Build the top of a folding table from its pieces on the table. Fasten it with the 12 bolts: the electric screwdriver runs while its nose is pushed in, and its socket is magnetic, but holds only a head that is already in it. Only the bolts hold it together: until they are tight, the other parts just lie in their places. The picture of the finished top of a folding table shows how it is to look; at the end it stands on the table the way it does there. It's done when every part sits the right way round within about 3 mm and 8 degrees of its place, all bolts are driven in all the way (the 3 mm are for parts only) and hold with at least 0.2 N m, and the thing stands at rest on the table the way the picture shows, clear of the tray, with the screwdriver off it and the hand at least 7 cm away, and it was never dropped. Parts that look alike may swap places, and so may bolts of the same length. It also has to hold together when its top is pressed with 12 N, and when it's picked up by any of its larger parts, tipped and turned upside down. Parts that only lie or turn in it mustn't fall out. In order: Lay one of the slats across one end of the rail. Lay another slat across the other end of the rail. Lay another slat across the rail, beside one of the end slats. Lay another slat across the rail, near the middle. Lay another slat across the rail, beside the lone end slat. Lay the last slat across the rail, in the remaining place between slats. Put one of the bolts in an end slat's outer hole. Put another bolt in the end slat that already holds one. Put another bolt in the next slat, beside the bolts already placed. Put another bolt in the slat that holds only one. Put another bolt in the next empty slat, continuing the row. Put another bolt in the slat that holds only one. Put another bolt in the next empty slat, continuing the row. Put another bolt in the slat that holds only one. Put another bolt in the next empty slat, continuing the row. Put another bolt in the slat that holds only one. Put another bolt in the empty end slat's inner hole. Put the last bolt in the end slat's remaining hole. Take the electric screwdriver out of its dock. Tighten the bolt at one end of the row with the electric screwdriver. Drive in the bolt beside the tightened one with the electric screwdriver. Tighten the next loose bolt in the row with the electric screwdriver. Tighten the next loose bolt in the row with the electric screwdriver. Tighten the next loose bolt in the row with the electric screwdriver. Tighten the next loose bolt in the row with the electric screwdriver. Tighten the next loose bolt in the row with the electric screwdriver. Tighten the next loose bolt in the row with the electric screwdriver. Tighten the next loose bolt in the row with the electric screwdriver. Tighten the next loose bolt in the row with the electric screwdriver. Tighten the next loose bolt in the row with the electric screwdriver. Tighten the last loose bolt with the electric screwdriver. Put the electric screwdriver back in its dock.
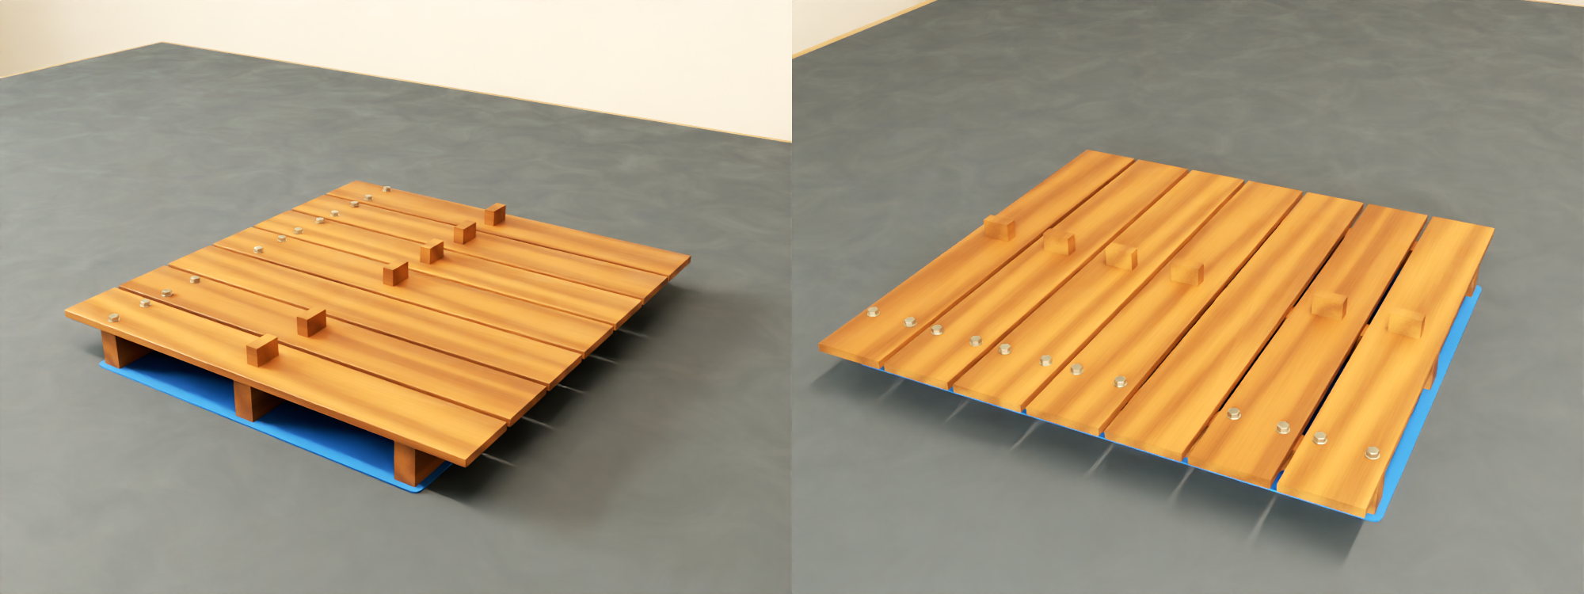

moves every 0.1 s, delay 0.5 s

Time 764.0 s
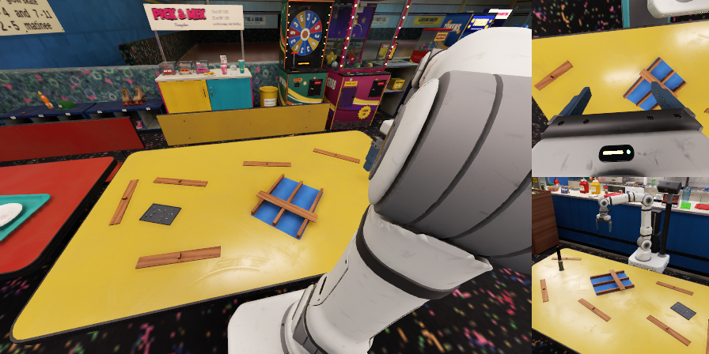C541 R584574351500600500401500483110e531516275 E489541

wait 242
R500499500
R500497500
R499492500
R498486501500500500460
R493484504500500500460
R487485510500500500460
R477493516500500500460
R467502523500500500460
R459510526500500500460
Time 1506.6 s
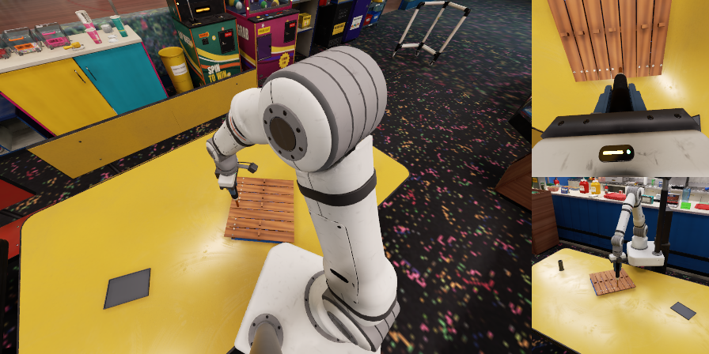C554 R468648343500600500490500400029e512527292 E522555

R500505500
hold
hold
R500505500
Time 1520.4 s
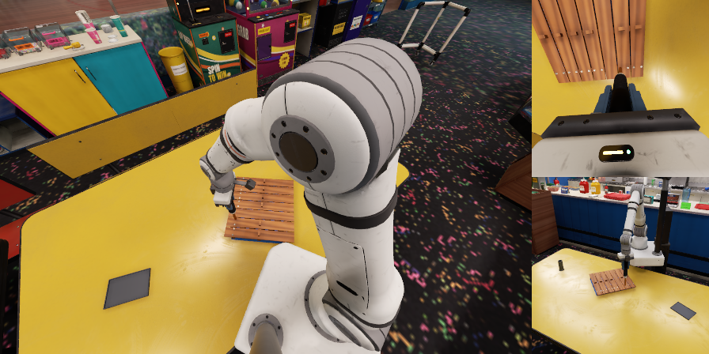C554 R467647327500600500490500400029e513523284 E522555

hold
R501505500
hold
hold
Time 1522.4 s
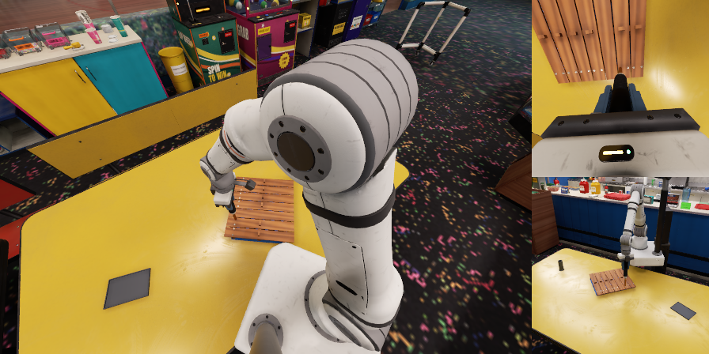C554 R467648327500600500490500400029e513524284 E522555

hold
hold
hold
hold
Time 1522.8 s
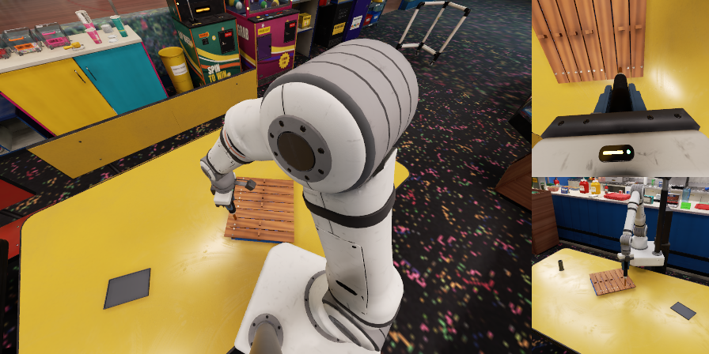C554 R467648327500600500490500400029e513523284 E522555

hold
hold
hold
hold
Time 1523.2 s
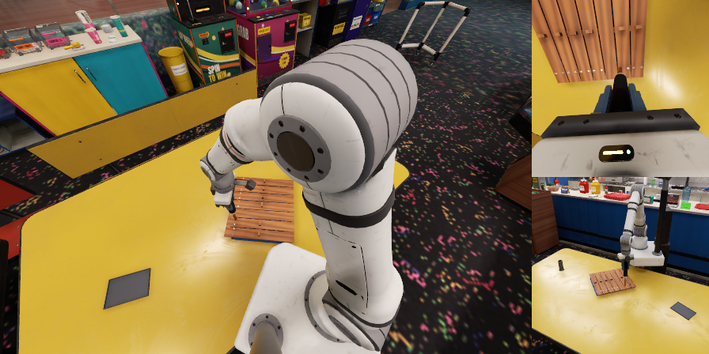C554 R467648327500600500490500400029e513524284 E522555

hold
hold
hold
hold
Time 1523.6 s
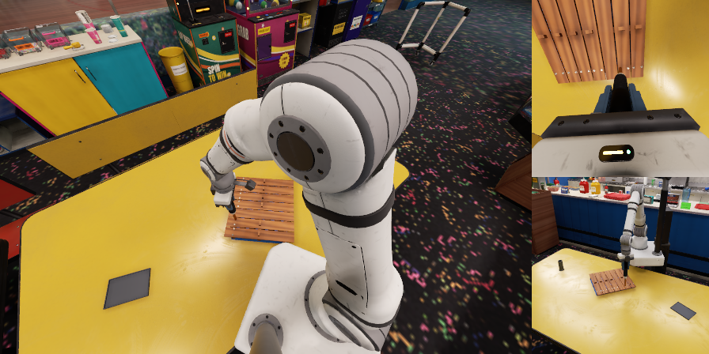C554 R467648327500600500490500400029e513524284 E522555

hold
hold
hold
hold
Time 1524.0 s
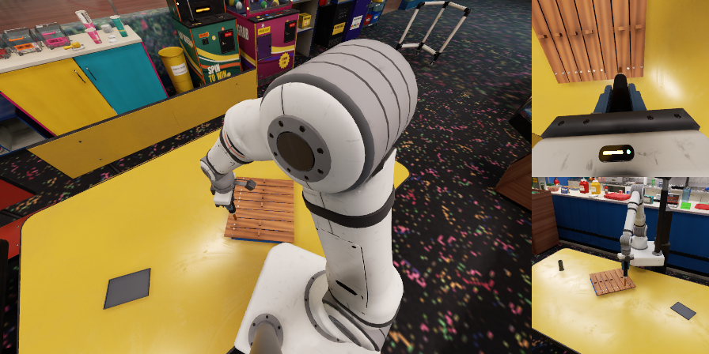C554 R467648327500600500490500400029e513524284 E522555

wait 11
R501504500
R501502500
R501498500
R501494500
R501491498
R500488495
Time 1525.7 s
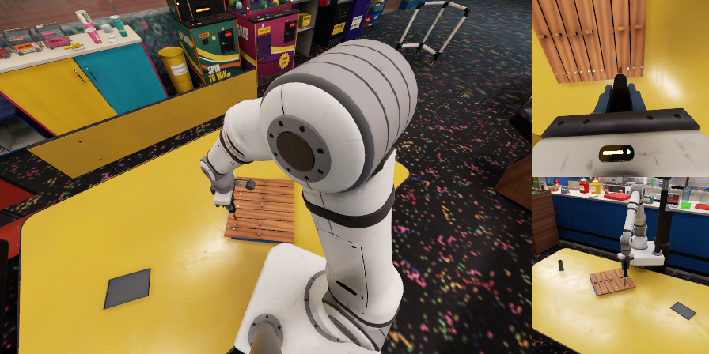C554 R467648327500600500490500400029e513524284 E522555

R499489490
R498495487
R498499487
R499501489
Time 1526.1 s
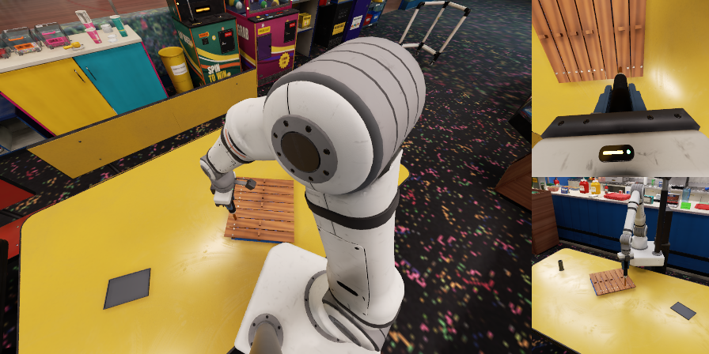C555 R467647327500600500490500400029e514523283 E522555

R499502494
hold
hold
hold
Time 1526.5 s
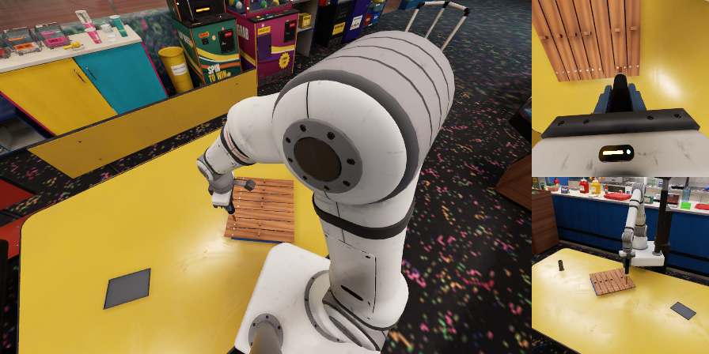C555 R467644323500600500490500400029e516521279 E522555

R500499499
hold
hold
hold
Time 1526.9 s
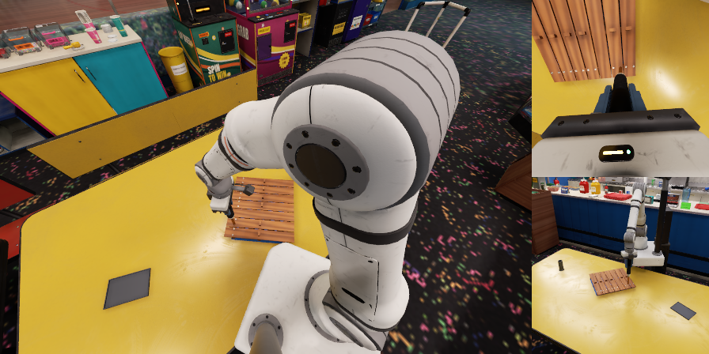C555 R466645321500600500490500400029e515521279 E522555

hold
hold
R500500500
R500503500
R501507500
R501509500
R501510500
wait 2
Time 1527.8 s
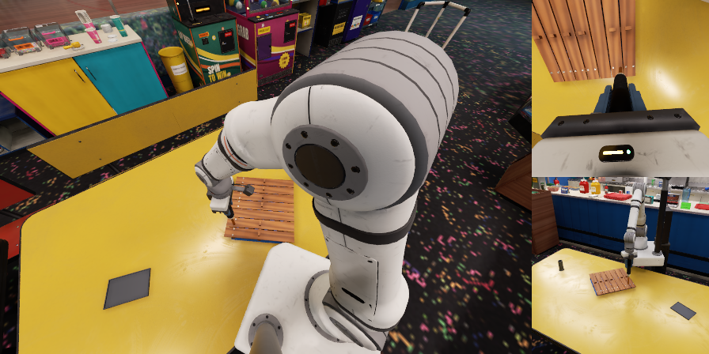C555 R466645321500600500490500400029e515521279 E522555

R500504500
hold
hold
hold
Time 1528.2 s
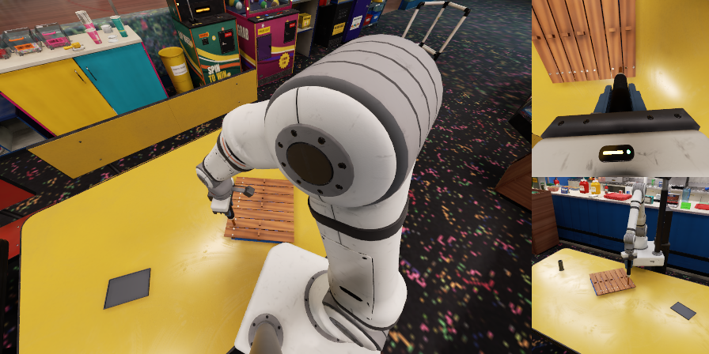C554 R466647321500600500490500400029e514522281 E522555

R500505500
hold
hold
hold
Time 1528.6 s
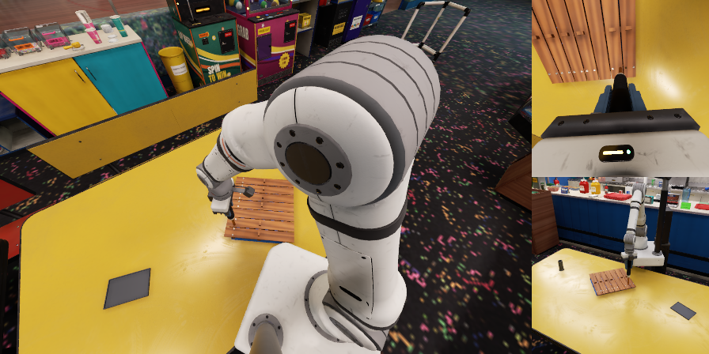C554 R466647321500600500490500400029e514522281 E522555

hold
hold
hold
R500505499
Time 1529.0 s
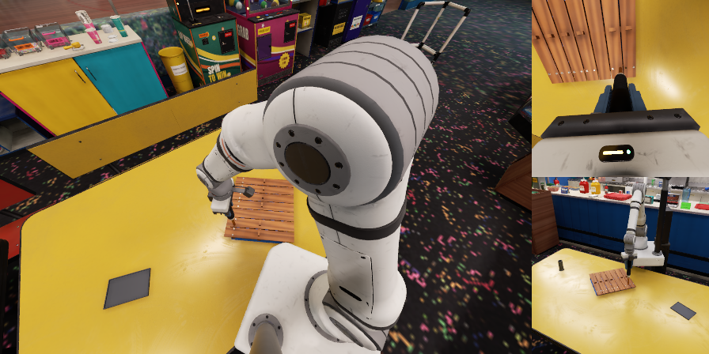C554 R466647321500600500490500400029e513522281 E522555

hold
hold
hold
hold
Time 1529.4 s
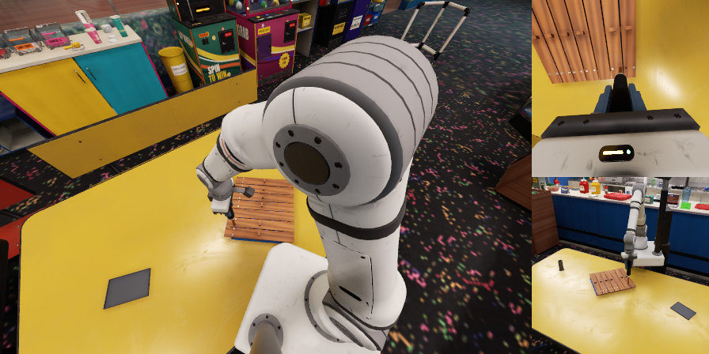C554 R466647321500600500490500400029e513522281 E522555

hold
R500505500
hold
hold
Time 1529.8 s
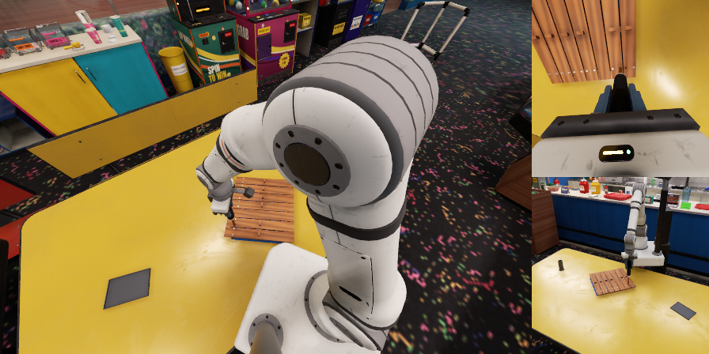C554 R466648320500600500490500400029e513522281 E522555

hold
hold
hold
R500505500
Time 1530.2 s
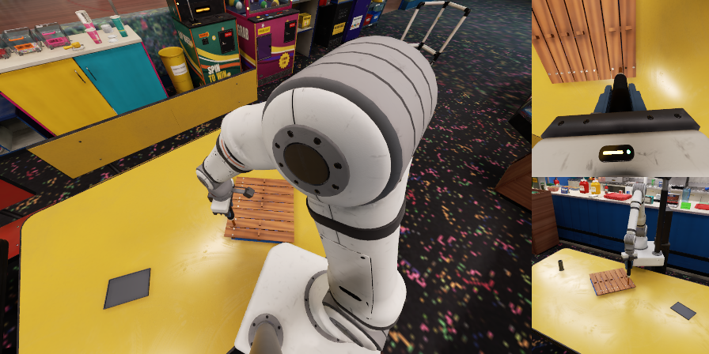C554 R466648320500600500490500400029e513522281 E522555

hold
hold
hold
hold
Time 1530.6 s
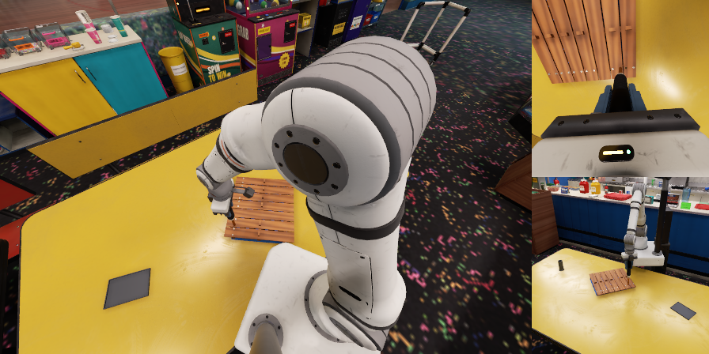C554 R466648320500600500490500400029e513522281 E522555

R500505500
hold
hold
hold
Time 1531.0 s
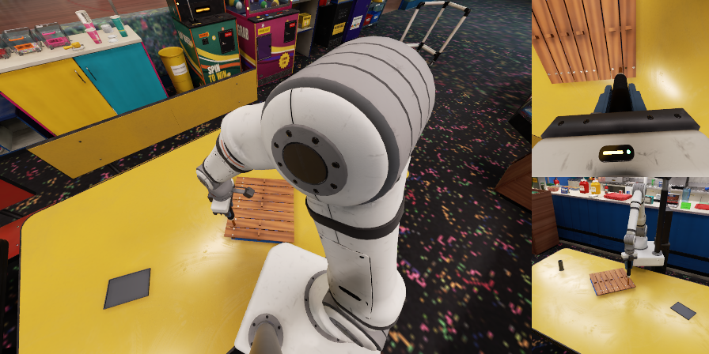C554 R466648321500600500490500400029e513522281 E522555

hold
R500505500
hold
hold
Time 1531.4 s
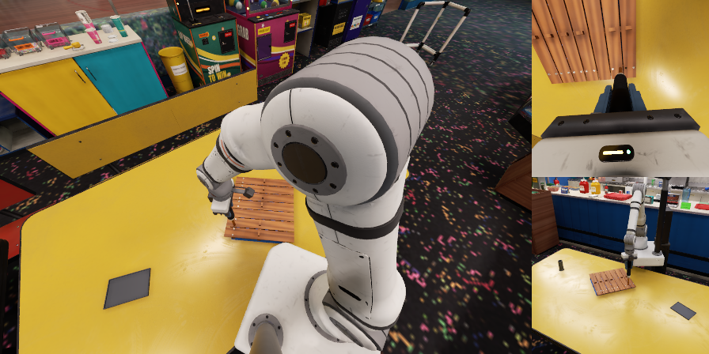C554 R466648321500600500490500400029e513522281 E522555

hold
hold
hold
R500505500
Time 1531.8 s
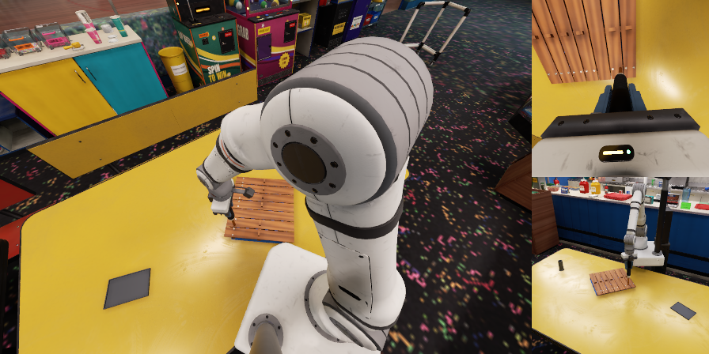C554 R466648321500600500490500400029e513522281 E522555

hold
hold
hold
hold
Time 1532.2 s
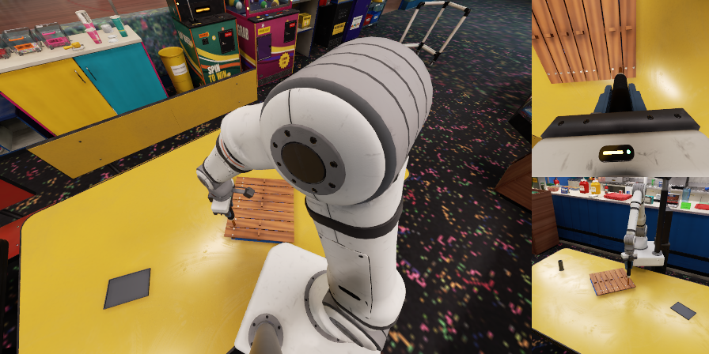C554 R466648321500600500491500400029e513522281 E522555

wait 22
R500504500
R500501500
R500497500
R500493499
R500491499
R500489496
R500491492
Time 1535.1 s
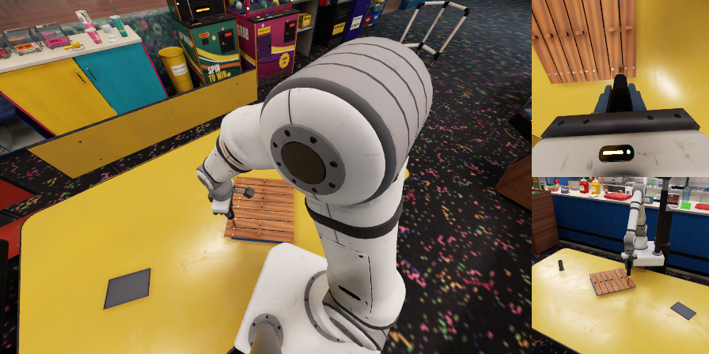C554 R466648321500600500490500400029e513522281 E522555

R500495489
R499499491
R499501493
R500502496
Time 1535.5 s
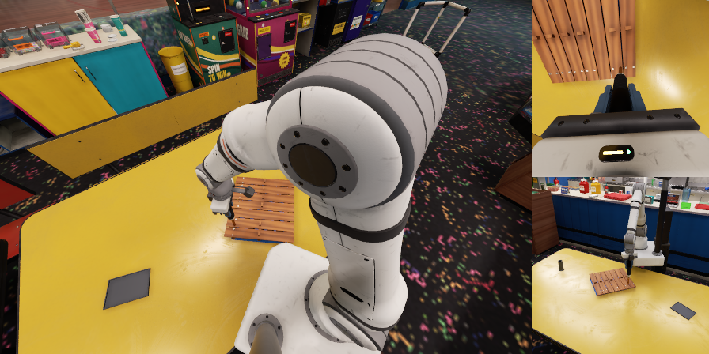C555 R466645320500600500490500400029e515521279 E522555

hold
hold
hold
hold
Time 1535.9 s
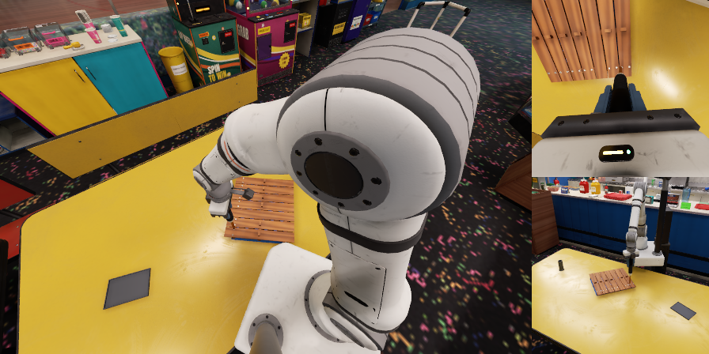C554 R466644316500600500490500400029e516520277 E522555

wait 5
R500502500
R500505500
R500508500
R500509500
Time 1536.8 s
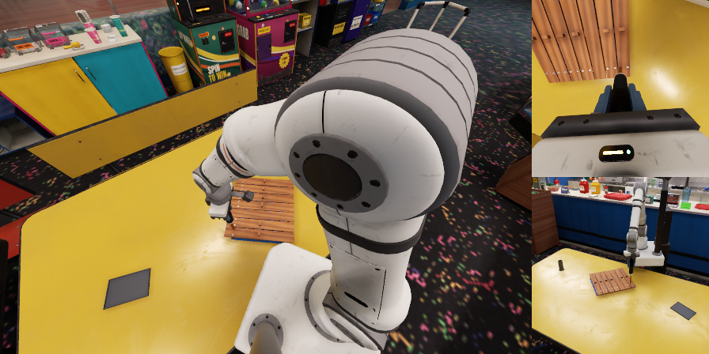C555 R466645316500600500490500400029e516520277 E522555

R500509500
R500506500
hold
hold
hold
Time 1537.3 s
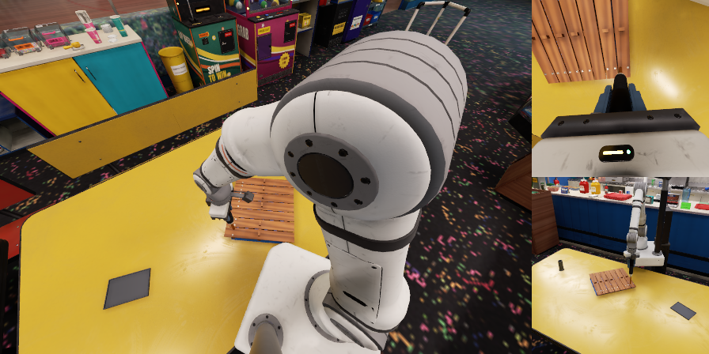C554 R466647316500600500490500400029e514521278 E522555

hold
R500505500
hold
hold
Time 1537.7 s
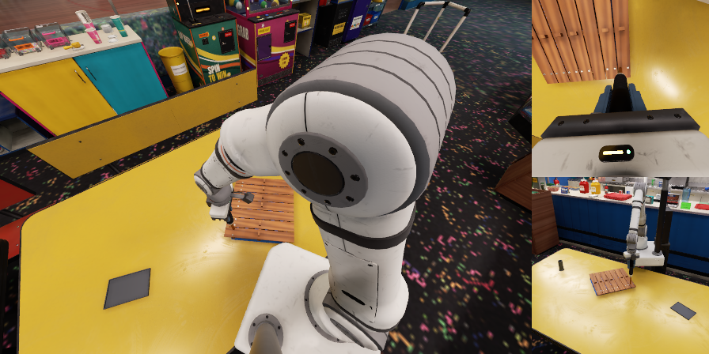C554 R466647316500600500490500400029e514521278 E522555

R500504500
hold
R500504500
R500505500
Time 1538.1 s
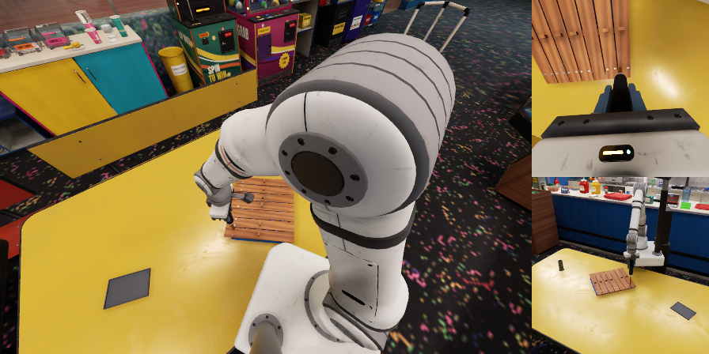C554 R466647316500600500490500400029e514521278 E522555

hold
hold
hold
hold
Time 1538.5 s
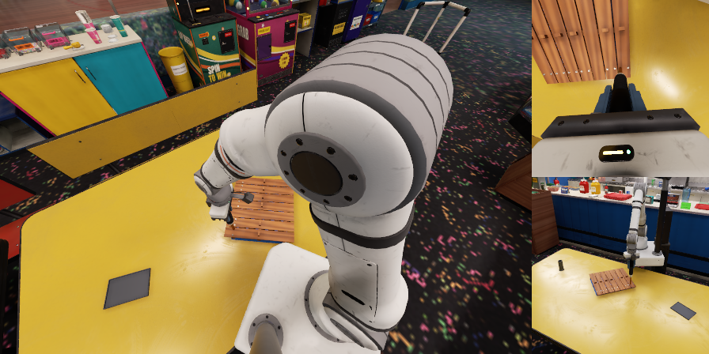C554 R466647316500600500490500400029e514521278 E522555

hold
hold
hold
hold
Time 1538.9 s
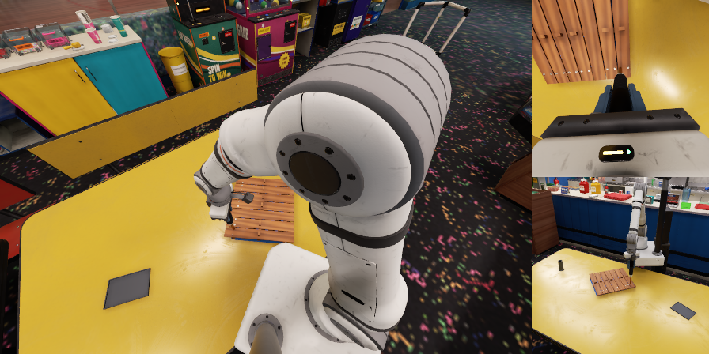C554 R466648316500600500490500400029e514521278 E522555

hold
R500505500
hold
hold
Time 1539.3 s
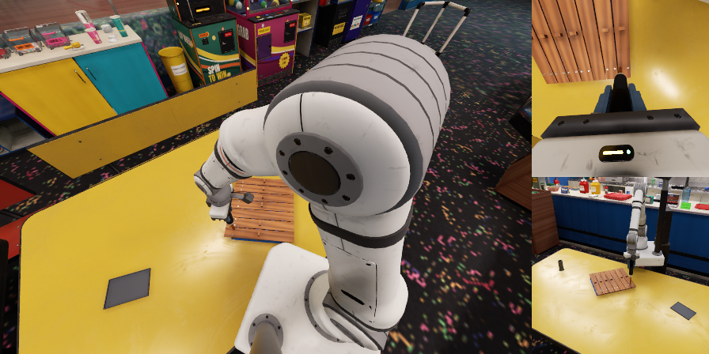C554 R466648316500600500490500400029e514521278 E522555

hold
hold
hold
hold
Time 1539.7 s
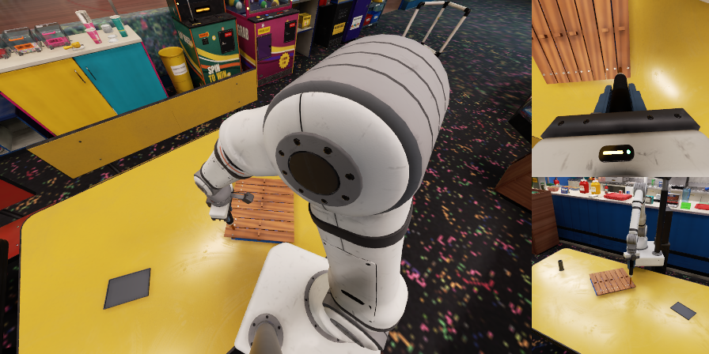C554 R466648316500600500490500400029e513521279 E522555

hold
hold
hold
R500505500
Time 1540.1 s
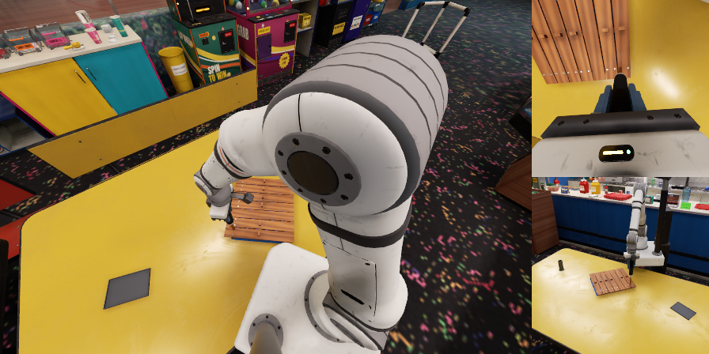C554 R466648316500600500490500400029e513521279 E522555

hold
hold
hold
hold
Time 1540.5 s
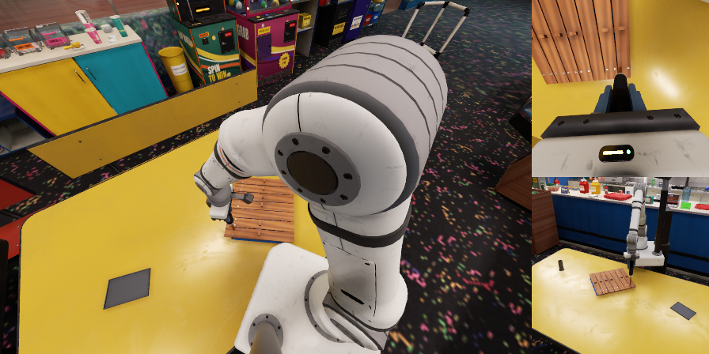C554 R466648316500600500490500400029e513521279 E522555

hold
hold
hold
hold
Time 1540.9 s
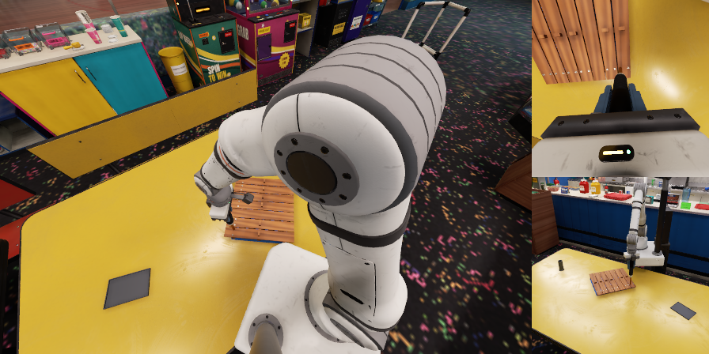C554 R466648316500600500490500400029e513521279 E522555

hold
R500505500
hold
hold
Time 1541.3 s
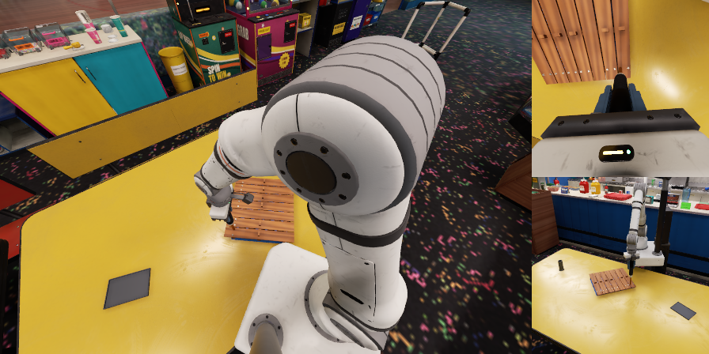C554 R466648316500600500491500400029e513521279 E522555

hold
hold
hold
hold
hold
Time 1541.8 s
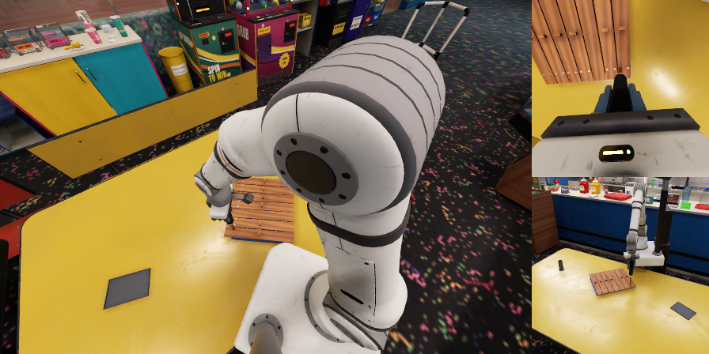C554 R466648316500600500490500400029e513521279 E522555

hold
hold
hold
hold
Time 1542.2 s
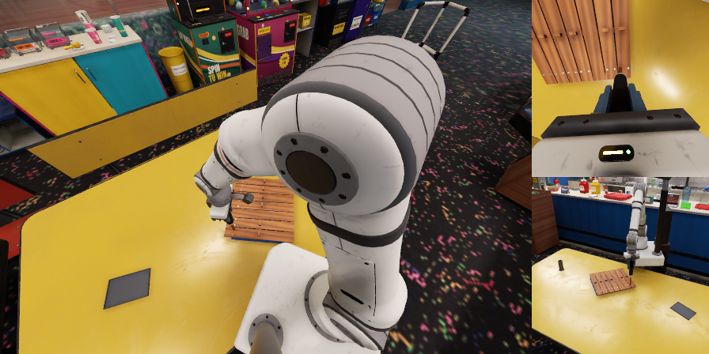C554 R466648316500600500490500400029e513521279 E522555

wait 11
R500504500
R500503500
R500500500
R501496500
R501492499
R500490498
R500487494
R499491490
R499496487
R499500487
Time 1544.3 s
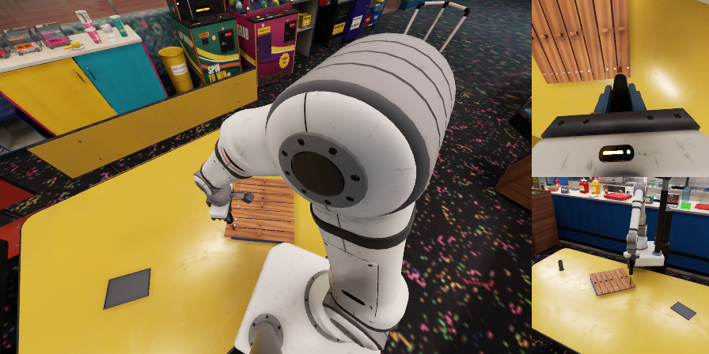C555 R466647316500600500490500400029e515521277 E522555

R499502489
R500502494
R500501498
hold
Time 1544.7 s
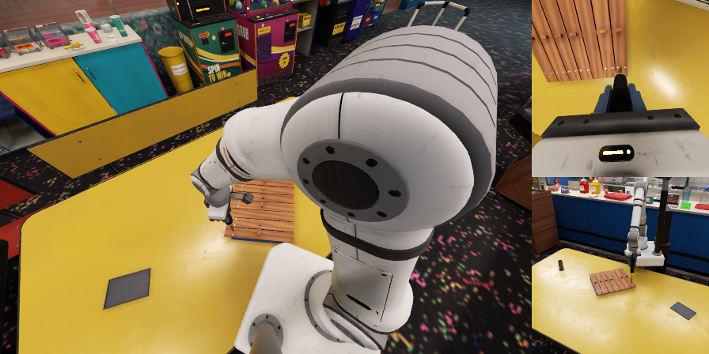C555 R466643312500600500490500400029e517519274 E522555

R500500501
hold
hold
hold
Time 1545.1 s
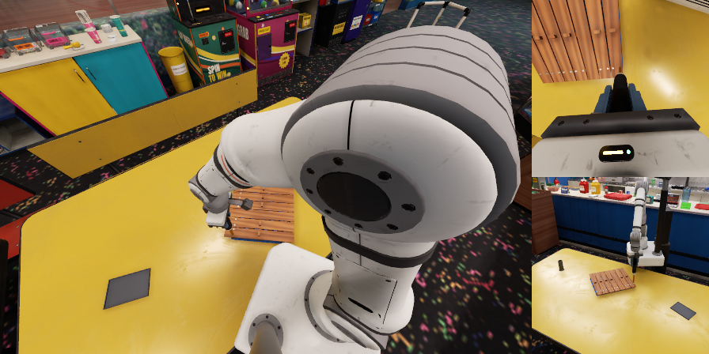C555 R466644309500600500490500400029e517519274 E522555

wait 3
R500500499
R500504499
R500508499
R500509500500501500500
R500509500
R500507500500500500500
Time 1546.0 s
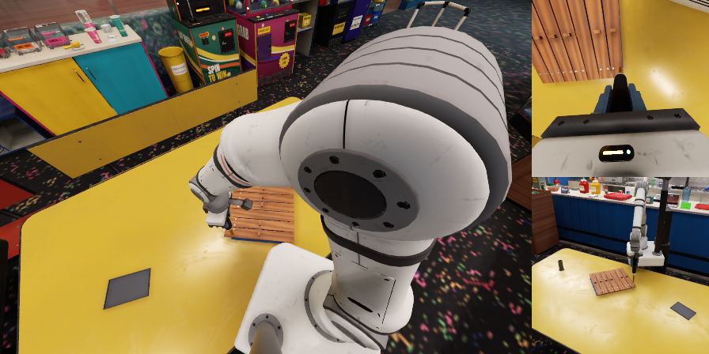C555 R466645309500600500490500400029e516519274 E522555

R500504500
hold
hold
hold
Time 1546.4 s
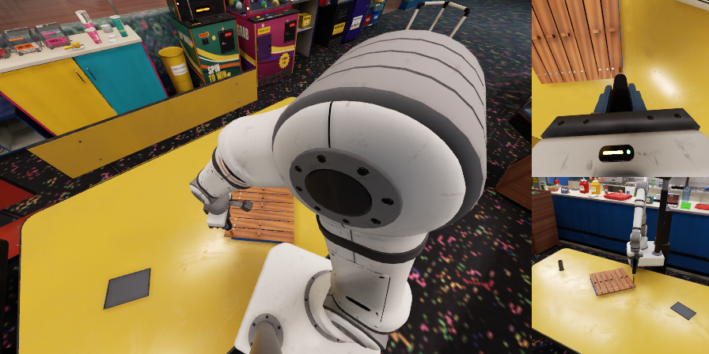C554 R465647309500600500489500401029e515520275 E522555

hold
R500504500
hold
R500504500
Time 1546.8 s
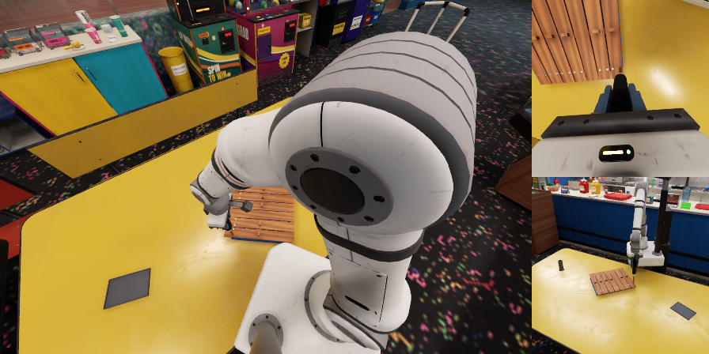C554 R465647309500600500490500401029e515520275 E522555

hold
R500504500
hold
R500504500
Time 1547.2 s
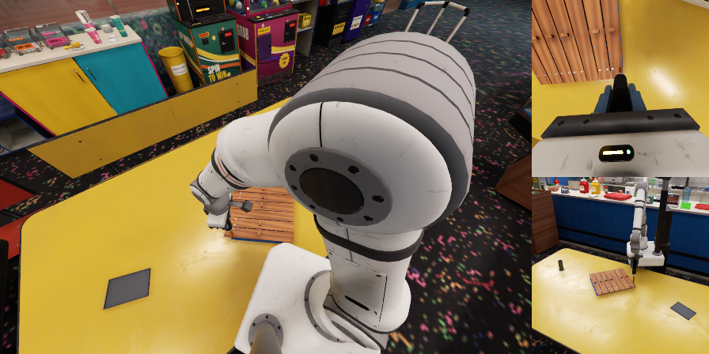C554 R465647309500600500490500401029e514520275 E522555

hold
R500504500
hold
R500505500
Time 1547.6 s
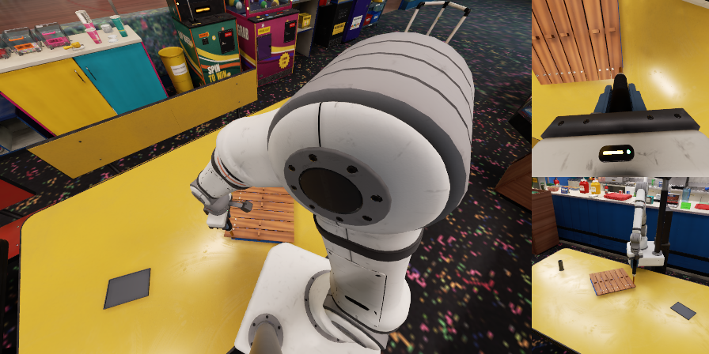C554 R465648309500600500490500401029e514520275 E522555

hold
R500504500
hold
hold
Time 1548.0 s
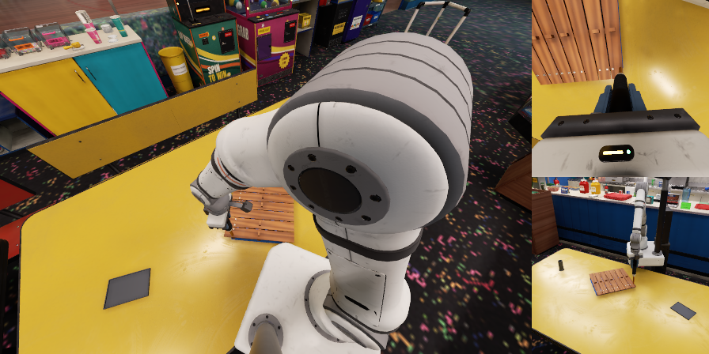C554 R465648309500600500490500401029e514520275 E522555

R500504500
hold
R500504500
hold
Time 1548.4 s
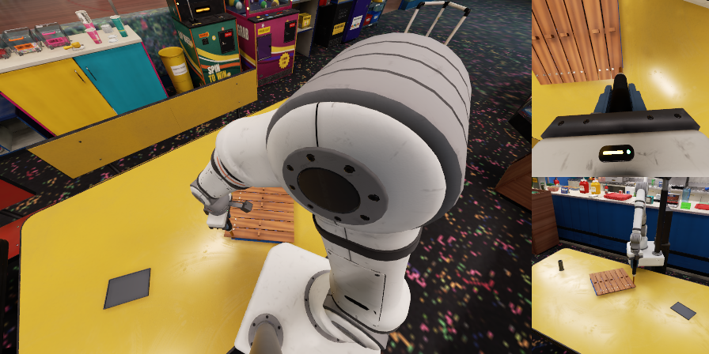C554 R465648309500600500490500401029e514520275 E522555

R500505500
hold
R500504500
hold
